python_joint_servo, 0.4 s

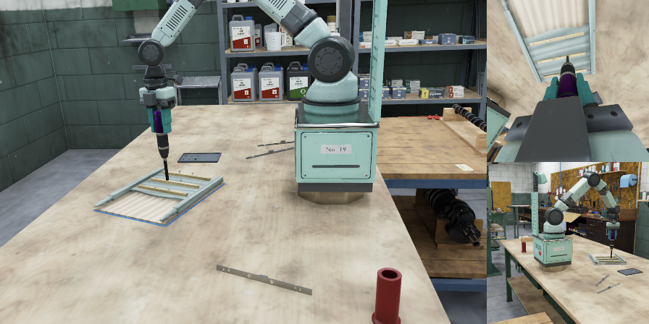R joints 11 41 17 100 -16 42 -56, 499 -22 953, -1 0 -100, 94 -35 -1, 34. Camera 81 1213 1284, 13 -93 -33, -99 -12 -5
arm.servo_j([0.199, 0.710, 0.295, 1.744, -0.279, 0.736, -0.978])
arm.gripper.move(0.034)

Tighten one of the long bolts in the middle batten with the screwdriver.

arm.servo_j([0.192, 0.714, 0.287, 1.752, -0.287, 0.718, -0.969])
arm.gripper.move(0.024)
